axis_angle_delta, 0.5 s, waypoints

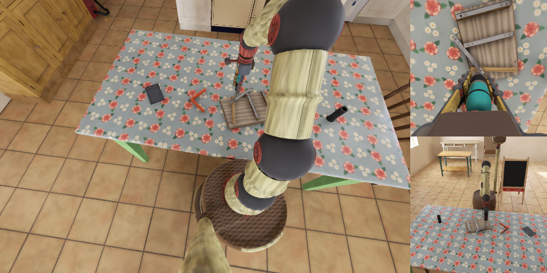R 563 -198 924, 0 0 -100, -96 28 0, 34. Base. Camera 33 170 1623, 38 -13 -91, -31 -95 0

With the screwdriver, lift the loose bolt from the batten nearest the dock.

position: 0.0 0.0 -0.1; rotation: 0.68 0.73 -0.09 0.4; gripper: 0.0
base: 0.0 0.0 0.0
